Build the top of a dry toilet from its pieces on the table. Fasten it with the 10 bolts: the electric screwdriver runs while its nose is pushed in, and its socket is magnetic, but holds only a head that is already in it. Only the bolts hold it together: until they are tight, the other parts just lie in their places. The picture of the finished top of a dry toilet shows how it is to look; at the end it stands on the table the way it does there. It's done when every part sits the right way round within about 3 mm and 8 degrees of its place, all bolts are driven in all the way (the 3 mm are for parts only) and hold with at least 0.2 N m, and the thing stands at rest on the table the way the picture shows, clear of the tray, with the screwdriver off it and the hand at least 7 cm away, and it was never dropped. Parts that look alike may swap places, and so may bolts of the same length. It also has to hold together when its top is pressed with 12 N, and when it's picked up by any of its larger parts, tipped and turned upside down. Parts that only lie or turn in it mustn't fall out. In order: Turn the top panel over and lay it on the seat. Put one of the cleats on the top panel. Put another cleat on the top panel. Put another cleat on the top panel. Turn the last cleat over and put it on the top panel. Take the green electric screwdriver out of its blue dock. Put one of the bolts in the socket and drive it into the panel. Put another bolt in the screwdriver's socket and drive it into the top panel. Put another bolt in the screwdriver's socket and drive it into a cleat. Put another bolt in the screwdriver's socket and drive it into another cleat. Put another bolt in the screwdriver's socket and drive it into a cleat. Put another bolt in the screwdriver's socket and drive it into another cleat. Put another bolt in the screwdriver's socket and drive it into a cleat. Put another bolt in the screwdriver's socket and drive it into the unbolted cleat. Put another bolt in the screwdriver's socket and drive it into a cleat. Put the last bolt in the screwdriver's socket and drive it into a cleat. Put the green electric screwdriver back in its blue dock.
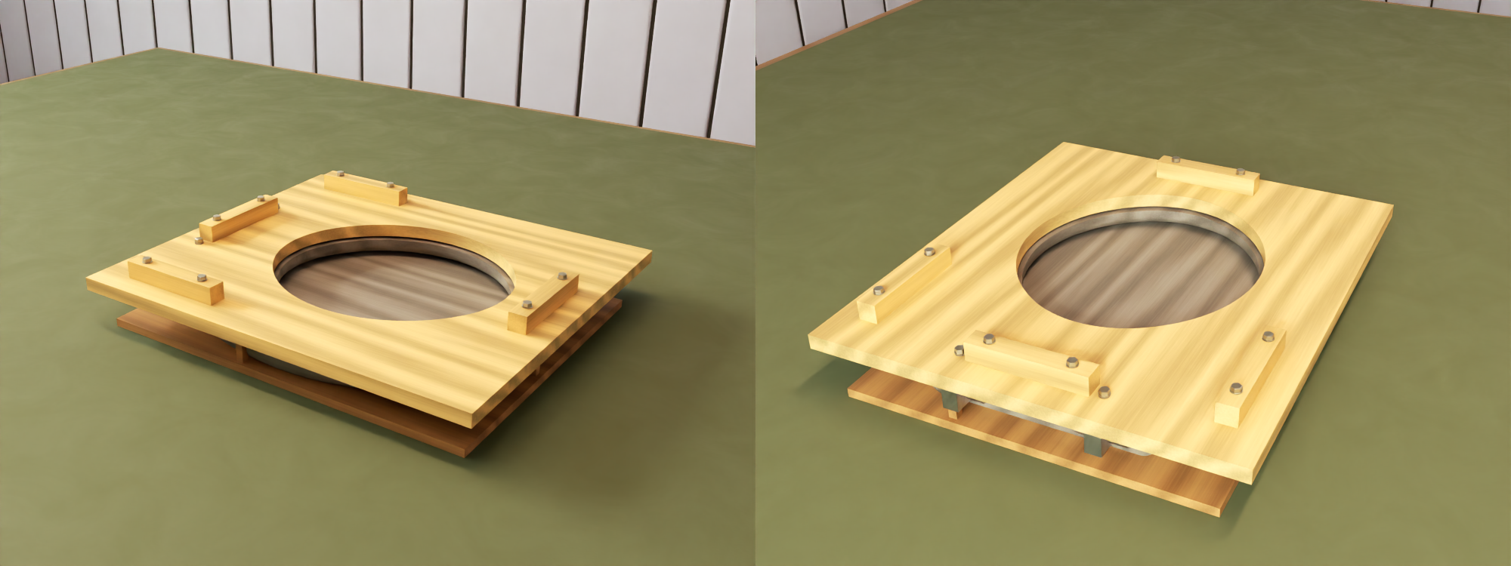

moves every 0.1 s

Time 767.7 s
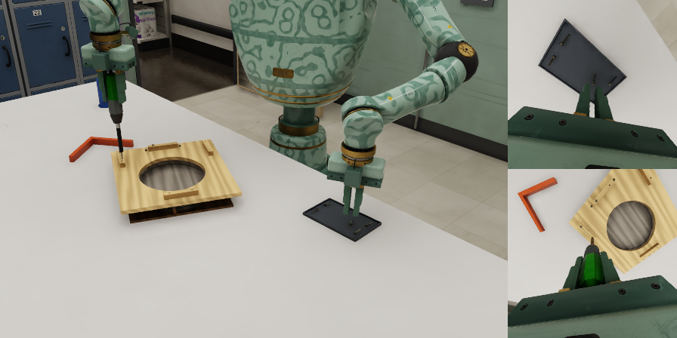C527 R418608542500600501596501474030e402551612 L552653489499600499594501467009e610582530

L501510499
L501505500
hold
L500500501
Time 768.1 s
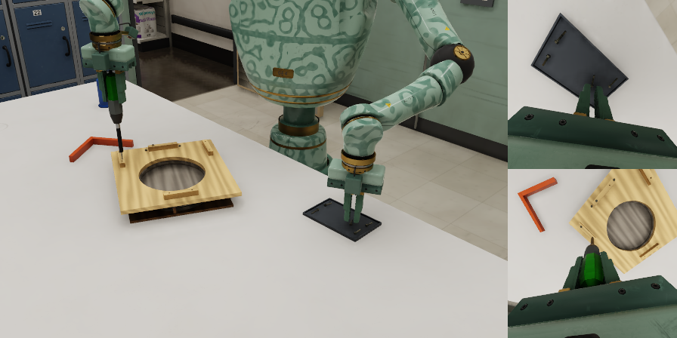C527 R418608542500600501596500474030e402551612 L553657489500600500595500468009e609583530

hold
hold
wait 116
R500499500 L501500503
R500499499 L502501505500499500500
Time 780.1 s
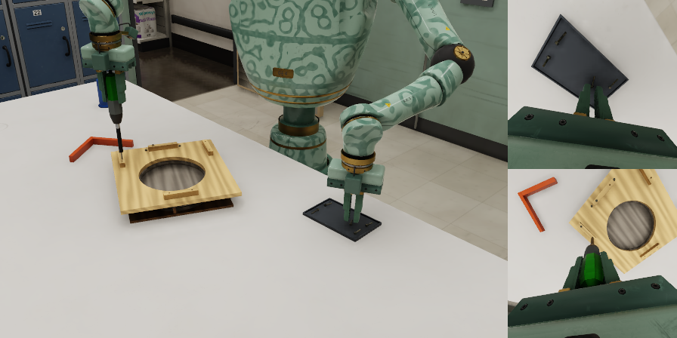C527 R418609542500600501596500474030e402551612 L553657489500600500595500468009e609584531

L502501506
R500499500 L502501506500499500500
R500500500 L502501506
R500500500 L502501506500499500500
